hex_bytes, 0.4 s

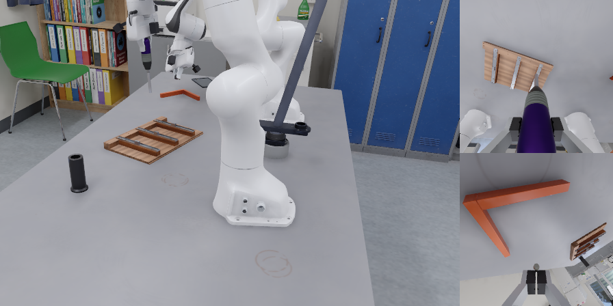R -212 532 1861, -11 82 -56, 57 -41 -71, 2. L -282 325 1492, 10 99 -5, 20 3 98, 35. Camera 632, 2 44 90, 100 -5 0

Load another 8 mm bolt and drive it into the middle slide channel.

57F9E99856296F2DA6F9A76576E6987BF91A7FBFFF
